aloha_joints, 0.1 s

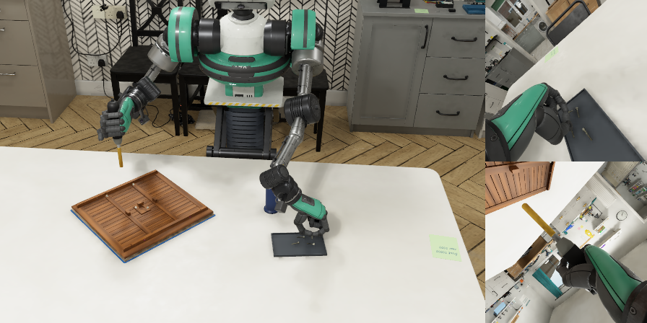R joints 18 37 -7 128 -14 -70 -53, 548 -382 283, 48 -87 -4, 85 48 -24, 0, tips 36 65 102, 20 37 70, 5 35 70, -9 29 69, -21 28 68. L joints 64 0 -28 34 -16 -98 104, 638 248 16, 0 5 -100, 2 -100 -5, 0, tips 18 -39 106, 19 -52 108, 7 -45 63, -11 -42 57, -22 -41 52. Torso joints 232. Base. Camera 1855 156 1027, -84 -7 -53, -9 100 0
[1.119, 0.003, -0.487, 0.601, -0.271, -1.715, 1.818, 0.00, 0.018, -0.039, 0.106, 0.019, -0.052, 0.108, 0.007, -0.045, 0.063, -0.011, -0.042, 0.057, -0.022, -0.041, 0.052, 0.315, 0.639, -0.114, 2.236, -0.246, -1.229, -0.919, 0.00, 0.036, 0.065, 0.102, 0.020, 0.037, 0.070, 0.005, 0.035, 0.070, -0.009, 0.029, 0.069, -0.021, 0.028, 0.068, 0.232, 0.000, 0.000, 0.000]

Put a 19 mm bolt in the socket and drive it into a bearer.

[1.119, -0.001, -0.487, 0.579, -0.272, -1.696, 1.827, 0.00, 0.018, -0.043, 0.105, 0.020, -0.048, 0.106, 0.007, -0.045, 0.063, -0.011, -0.042, 0.057, -0.021, -0.041, 0.052, 0.318, 0.637, -0.113, 2.238, -0.239, -1.235, -0.922, 0.00, 0.034, 0.071, 0.098, 0.020, 0.045, 0.053, 0.005, 0.044, 0.053, -0.011, 0.041, 0.047, -0.023, 0.040, 0.045, 0.232, 0.000, 0.000, 0.000]
